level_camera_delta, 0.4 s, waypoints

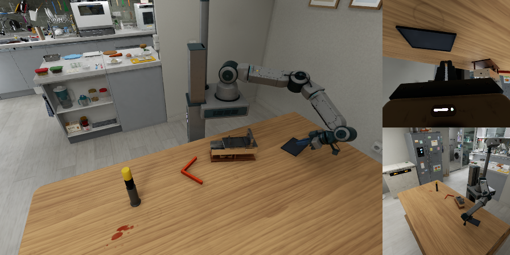R 591 725 838, -48 69 54, -65 13 -75, 6. Base. Camera 811, -1 59 81, 100 2 0

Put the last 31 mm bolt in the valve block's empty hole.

R480407498512485466494
